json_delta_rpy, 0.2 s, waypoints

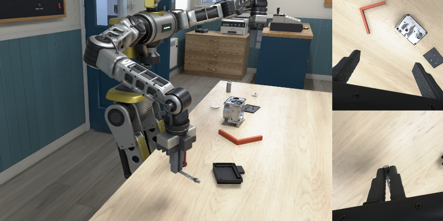R 358 -554 860, 0 11 -99, 43 90 10, 9. L 470 100 1137, 1 -10 -100, -36 93 -9, 92. Base. Camera 626 -1400 1338, -32 89 -33, 94 35 3

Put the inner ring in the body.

{"right": {"position": {"x": 7.6, "y": 43.3, "z": 28.6}, "rotation": {"roll": 5.4, "pitch": -2.0, "yaw": 11.0}, "grip": 0.00}, "left": {"position": {"x": -5.9, "y": -18.3, "z": -2.2}, "rotation": {"roll": -3.0, "pitch": 1.2, "yaw": 10.5}, "grip": 0.79}, "base": {"forward": -0.1, "left": 0.0, "turn_left": 0.0}}
